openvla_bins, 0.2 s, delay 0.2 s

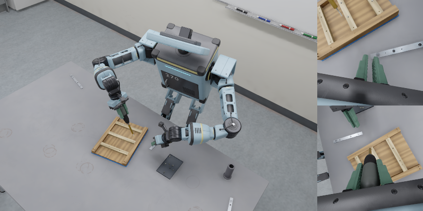R -196 50 1668, 29 80 52, -63 57 -52, 31. L -25 227 1740, -55 35 76, 80 -4 60, 12. Base. Camera 2212, 7 -71 -70

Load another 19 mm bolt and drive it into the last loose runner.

112 139 121 147 167 176 0 139 145 120 96 167 159 26 128 128 128
